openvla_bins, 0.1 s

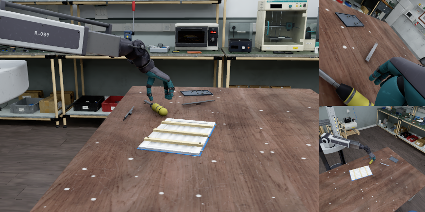R 0 -38 1451, 1 97 25, 91 -11 40, 56, tips 15 12 122, 21 83 123, 4 83 123, -13 84 120, -28 85 106. Base. Camera 1165, 0 -97 -26

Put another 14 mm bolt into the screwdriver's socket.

127 132 128 128 129 128 153 128 128 128 128 128 128 128 128 128 128 128 128 128 128 128 128 128 128
